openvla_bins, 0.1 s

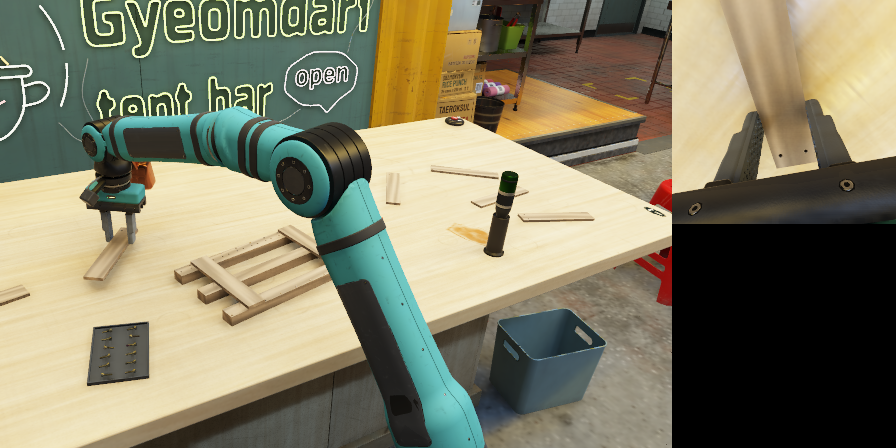R -465 27 1334, -7 88 48, -100 -8 1, 37. Base. Camera 725, 7 -88 -47

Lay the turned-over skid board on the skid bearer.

133 127 124 129 124 125 51 128 128 128
